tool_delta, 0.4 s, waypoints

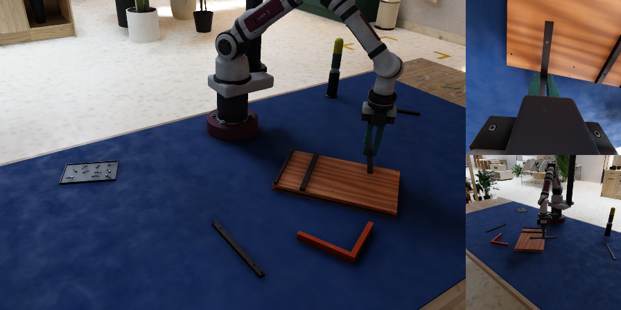R 383 585 968, 0 100 1, -97 0 25, 12. Camera 653, 0 53 85, 100 -1 0

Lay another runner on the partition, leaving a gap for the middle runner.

R579505509501502512488
